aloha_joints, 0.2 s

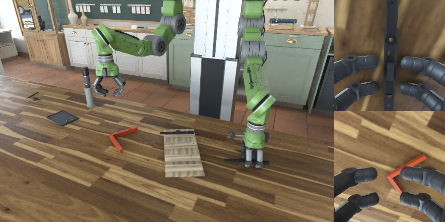R joints 14 -7 55 65 61 -149 -68, 492 -301 176, 0 0 -100, -42 91 0, 26, tips 18 -21 131, 18 21 131, -18 21 130, -18 -22 130. L joints 16 -10 59 29 28 -93 31, 478 309 -3, 0 -1 -100, -95 -32 0, 25, tips 18 20 130, 18 -21 130, -18 -20 130, -18 21 130. Torso joints 770. Base. Camera 1255 344 589, -80 -39 -46, -43 90 -1
[0.277, -0.175, 1.032, 0.506, 0.492, -1.631, 0.535, 0.20, 0.018, 0.020, 0.130, 0.018, -0.021, 0.130, -0.018, -0.020, 0.130, -0.018, 0.021, 0.130, 0.247, -0.120, 0.951, 1.140, 1.065, -2.594, -1.191, 0.21, 0.018, -0.021, 0.131, 0.018, 0.021, 0.131, -0.018, 0.021, 0.130, -0.018, -0.022, 0.130, 0.770, 0.000, 0.000, 0.000]

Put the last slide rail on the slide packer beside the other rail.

[0.277, -0.172, 1.027, 0.504, 0.491, -1.627, 0.533, 0.18, 0.018, 0.017, 0.130, 0.018, -0.019, 0.130, -0.018, -0.018, 0.130, -0.018, 0.019, 0.130, 0.247, -0.118, 0.950, 1.139, 1.064, -2.593, -1.191, 0.21, 0.018, -0.021, 0.131, 0.018, 0.021, 0.131, -0.018, 0.021, 0.130, -0.018, -0.022, 0.130, 0.770, 0.000, 0.000, 0.000]
